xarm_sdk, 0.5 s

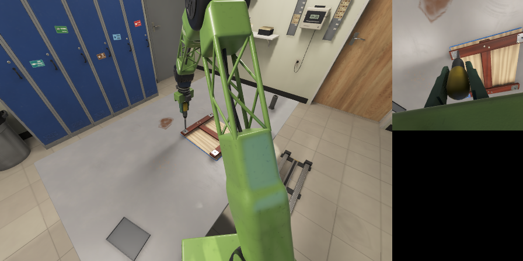R 832 188 185, 3 3 -100, 63 -77 0, 34. Base. Head -5 42. Camera 23 187 748, 74 -7 -67, -9 -100 0
arm.set_servo_cartesian([832.0, 188.2, 185.3, -179.7, -2.5, 39.4])
arm.set_gripper_position(281)
base.move(0.0, 0.0, 0.0)
head.move(-5.1, 42.0)

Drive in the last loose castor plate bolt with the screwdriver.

arm.set_servo_cartesian([832.0, 188.2, 182.8, -179.7, -2.6, 39.4])
arm.set_gripper_position(182)
head.move(-4.9, 42.1)
